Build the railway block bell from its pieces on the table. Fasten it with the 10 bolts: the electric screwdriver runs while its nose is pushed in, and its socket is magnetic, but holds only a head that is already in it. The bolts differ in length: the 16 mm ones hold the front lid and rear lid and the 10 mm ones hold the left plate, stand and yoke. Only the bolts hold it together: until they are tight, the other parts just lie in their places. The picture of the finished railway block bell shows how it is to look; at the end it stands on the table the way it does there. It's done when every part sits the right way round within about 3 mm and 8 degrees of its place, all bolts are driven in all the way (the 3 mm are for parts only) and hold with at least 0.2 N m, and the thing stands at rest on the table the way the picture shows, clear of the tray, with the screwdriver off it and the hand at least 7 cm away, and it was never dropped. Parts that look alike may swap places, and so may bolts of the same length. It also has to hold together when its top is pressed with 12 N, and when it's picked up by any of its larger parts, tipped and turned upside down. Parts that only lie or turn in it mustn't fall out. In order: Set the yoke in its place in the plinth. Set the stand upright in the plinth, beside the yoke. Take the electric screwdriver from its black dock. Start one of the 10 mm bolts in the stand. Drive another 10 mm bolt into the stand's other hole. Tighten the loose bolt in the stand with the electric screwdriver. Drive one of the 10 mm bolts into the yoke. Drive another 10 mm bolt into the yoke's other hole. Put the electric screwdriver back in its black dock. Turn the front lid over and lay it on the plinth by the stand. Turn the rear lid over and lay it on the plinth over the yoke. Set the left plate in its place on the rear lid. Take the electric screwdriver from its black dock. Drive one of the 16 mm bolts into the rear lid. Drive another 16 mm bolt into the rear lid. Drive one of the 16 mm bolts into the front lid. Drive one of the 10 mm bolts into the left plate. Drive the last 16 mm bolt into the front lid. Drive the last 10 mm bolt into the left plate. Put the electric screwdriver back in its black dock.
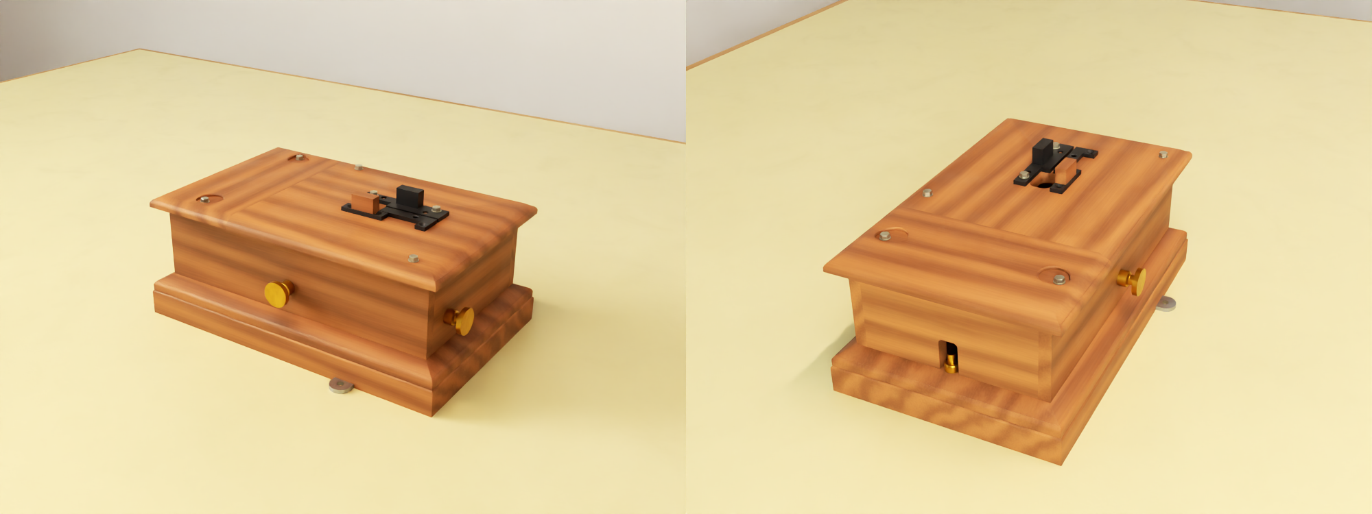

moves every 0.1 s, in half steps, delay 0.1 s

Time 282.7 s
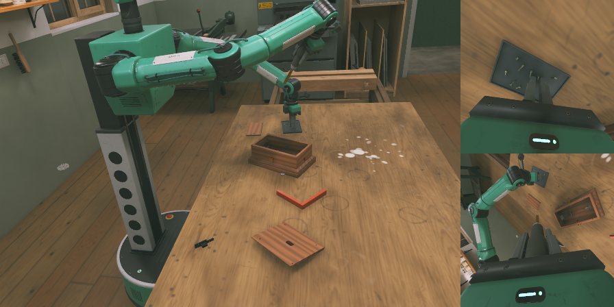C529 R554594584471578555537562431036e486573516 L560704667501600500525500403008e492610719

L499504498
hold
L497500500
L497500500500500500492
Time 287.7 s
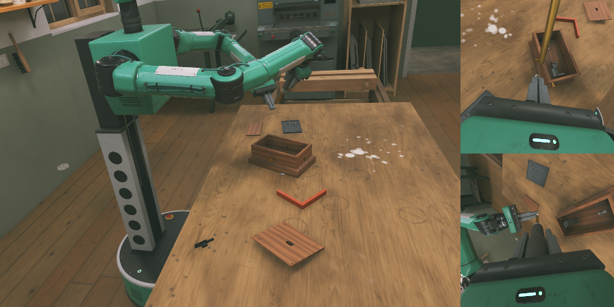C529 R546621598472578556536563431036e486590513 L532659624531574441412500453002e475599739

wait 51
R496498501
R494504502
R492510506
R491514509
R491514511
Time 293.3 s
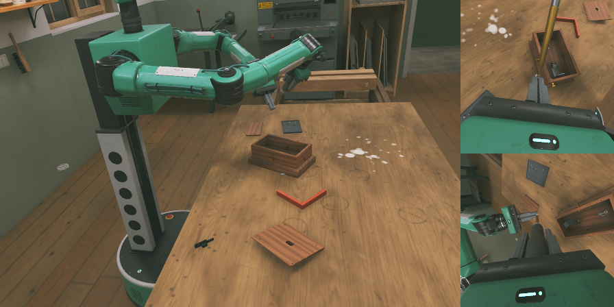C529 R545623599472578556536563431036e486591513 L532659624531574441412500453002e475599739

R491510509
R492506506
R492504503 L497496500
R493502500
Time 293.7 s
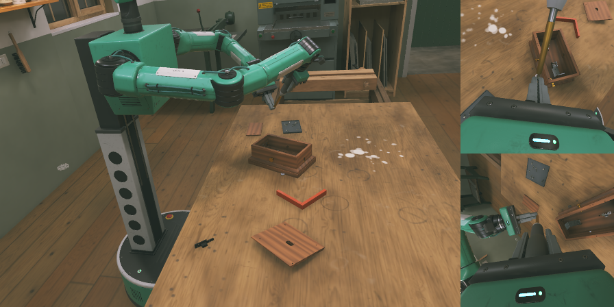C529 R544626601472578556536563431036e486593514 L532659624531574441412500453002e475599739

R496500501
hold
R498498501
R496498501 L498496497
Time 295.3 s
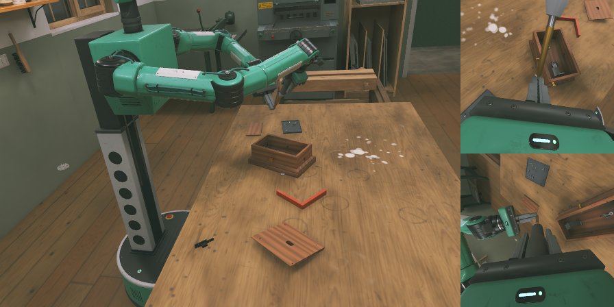C529 R544628602472578556536563431036e485594514 L532659625531574441412500453002e475599739

R492504506
R494500502
R498492497
R498490494
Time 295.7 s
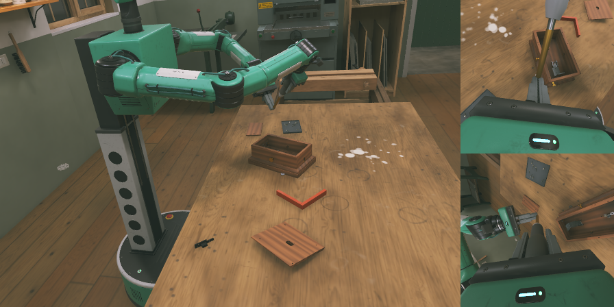C529 R543628603472578556536563431036e485594514 L532659625531574441412500453002e475599739

hold
hold
hold
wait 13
L496498498502500499515
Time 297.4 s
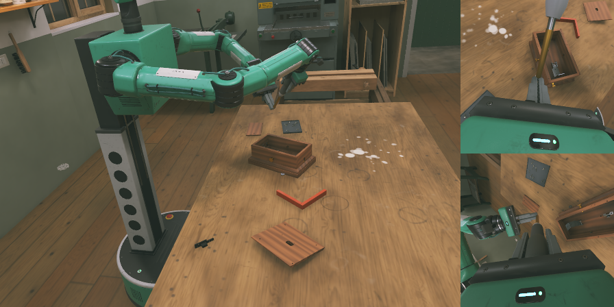C529 R543627603472578556536563431036e485593514 L532659624532574441412500453002e475599739

L496498498502500499510
hold
R498496497
hold
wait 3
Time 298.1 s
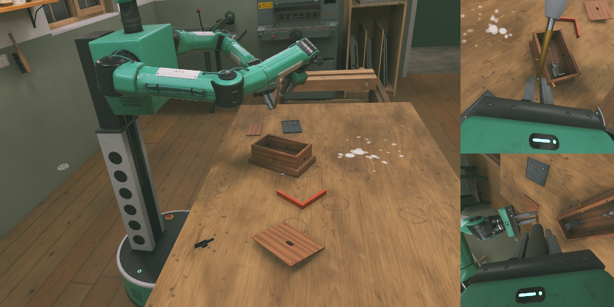C529 R543627602472578556536563431036e485594514 L532659624532574441412501453012e475599739

hold
hold
hold
hold
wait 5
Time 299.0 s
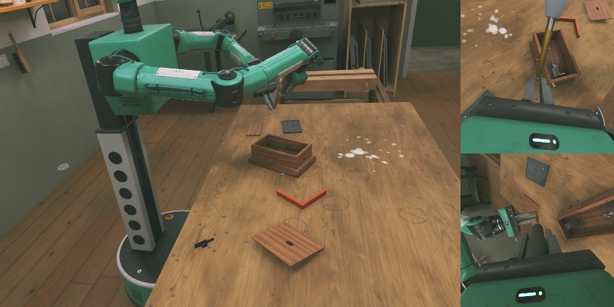C529 R543627602472578556536563431036e485593514 L532659624532574441412501453012e475599739

hold
hold
hold
hold
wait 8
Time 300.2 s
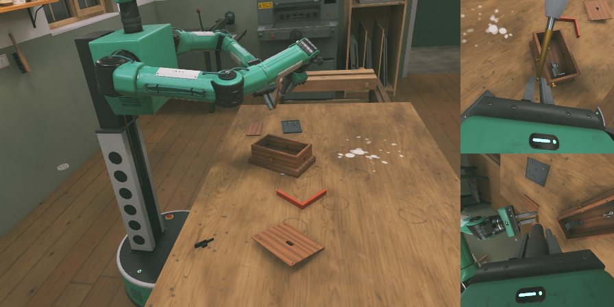C529 R543627602472578556536563431036e485593514 L532659624532574441412501453012e475599739

hold
hold
hold
hold
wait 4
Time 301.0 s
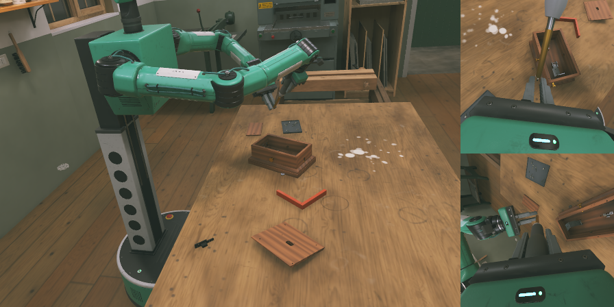C529 R543627602472578556536563431036e485593514 L532659624532574441412501453012e475599739

hold
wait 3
R498492497
R500490493
R500486486497500500500 L499500498
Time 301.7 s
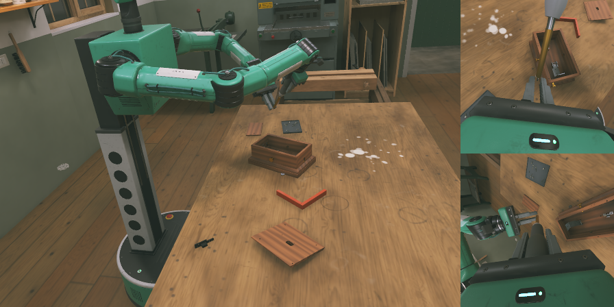C529 R544627602472578556536563431036e485593514 L532659624532574441412501453012e475599739

R502490474492500496500 L497498500
R506496459483500490500 L497494502
R510508444474500484500 L496490508
R514524429463500479500 L498490514503500500500
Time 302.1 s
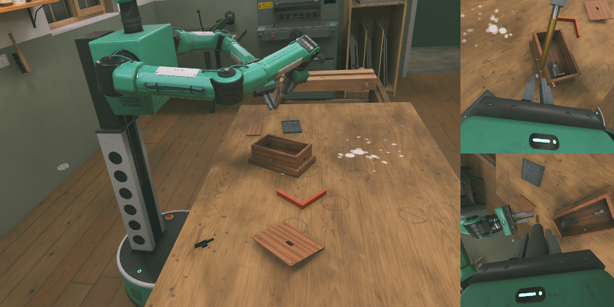C529 R545626598474582551538557427036e485590512 L532659625532574441412501453012e475599739

R516538421454500476500 L503498522508500504500
R515544416450500474500 L516512533513500508500
R516546421454500476500 L528528544518500512503e518490490
R514548432462500480500e498488494 L542546549525500514500
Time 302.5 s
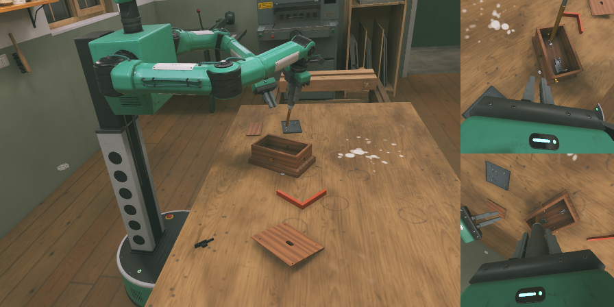C529 R548634582490597523545525414036e484583507 L533659630530578445412501453012e474597740

R511548449472498485500 L551558555531498517495
R505548469484500491500 L554564557534498518500
R500550486493500497500 L553566558534498518500
R497542495 L554568557533498519500
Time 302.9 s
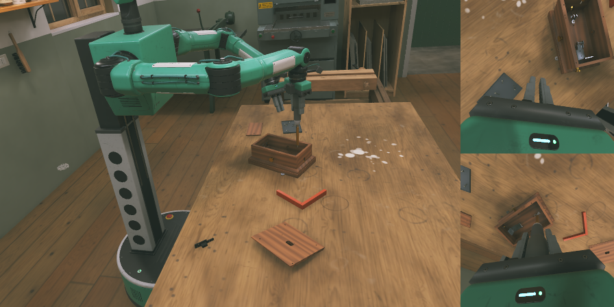C529 R551645571500600502547501412036e484583505 L544671641520590462412500452010e480597735

R496532498 L556570556531498517500
R494522499 L554568557533498516500
R494512499 L551564555532498514500
R496502498 L544558545525498512500
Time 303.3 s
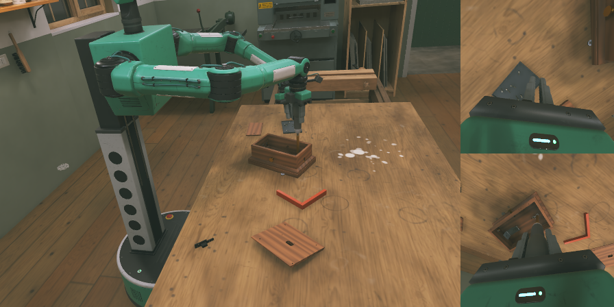C529 R551653571501600501547500412036e484587506 L556686653508598484413499451010e490601725

R496498498 L533556533520500508500
L519548521513500505500
L508536511508500501500
L501524504
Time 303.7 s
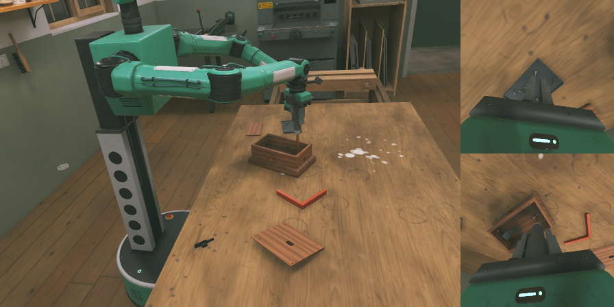C529 R551654571501600501547500412036e484587506 L564698661500600499413500451010e496605715

L497514500
L497506500
L497500500500500500500
hold
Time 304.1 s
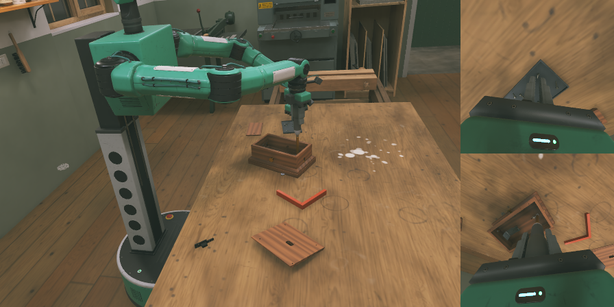C529 R551654571501600501547500412036e484587506 L564702661501600500413501451010e497607714

hold
hold
hold
hold
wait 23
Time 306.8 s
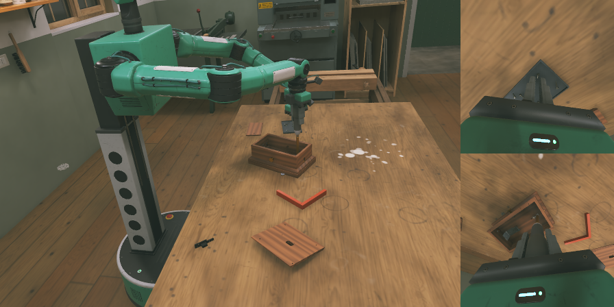C529 R551654571501600501547500412036e484587506 L564702661500600500413500451010e497607714

hold
hold
hold
hold
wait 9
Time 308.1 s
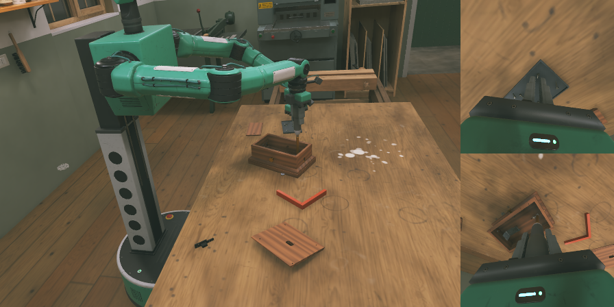C529 R551654571501600501547500412036e484587506 L564702661500600500413500451010e497607714

hold
hold
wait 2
R496498498
R495500496
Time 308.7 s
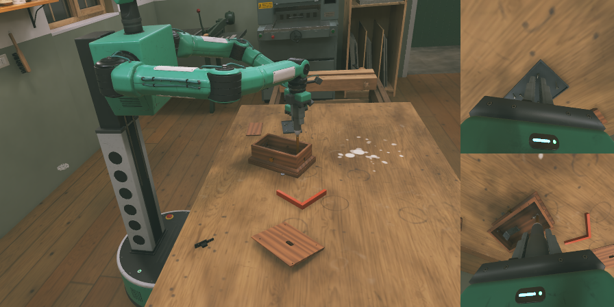C529 R551654571501600501547500412036e484587506 L564702661500600500413500451010e497607714

R497502495
R498504497
R498506497
R495508496
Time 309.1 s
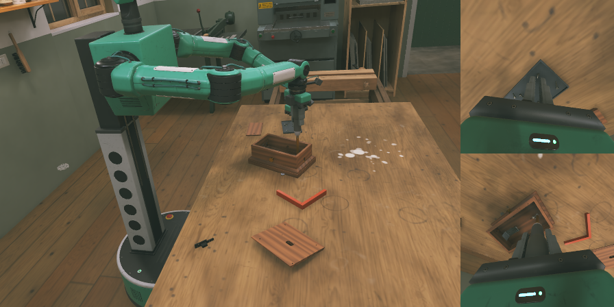C529 R551655571501600501547500412036e483588505 L564702661500600500413500451010e497607714

R495506496
R494504499
R494502499
R494502499
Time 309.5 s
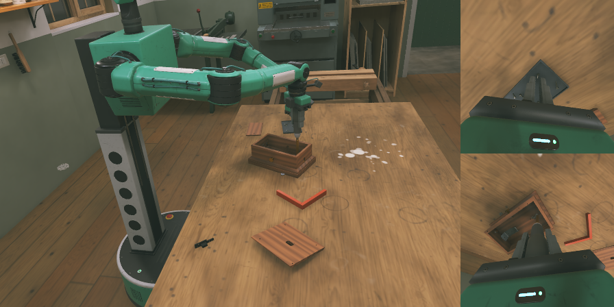C529 R550657570501600501547500412036e483589505 L564702661500600500413500451010e497607714

hold
R497500500
R497496500
hold
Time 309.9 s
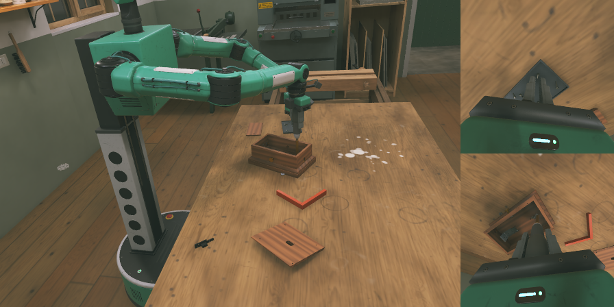C529 R550658570501600501547500412036e483589505 L564702662500600500413500451010e497607714

hold
hold
hold
hold
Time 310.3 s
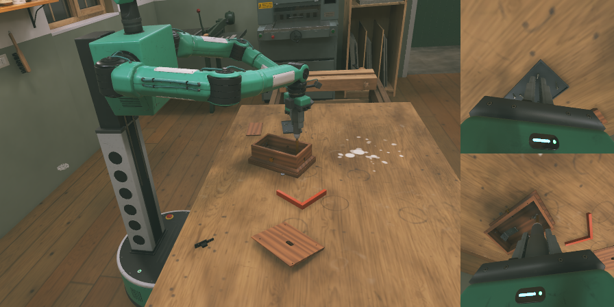C529 R550658570501600501547500412036e483589505 L564702662500600500413500451010e497607714

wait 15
R497496500
R498498501
R500498503
R500500503
hold
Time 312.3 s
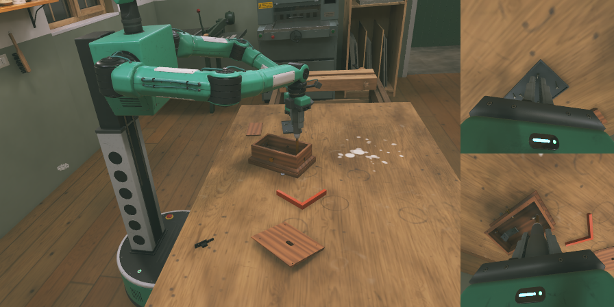C529 R550658571501600501547500412036e483589506 L564702662500600500413500451010e497607714

hold
R497496500
R497498500
R496500498
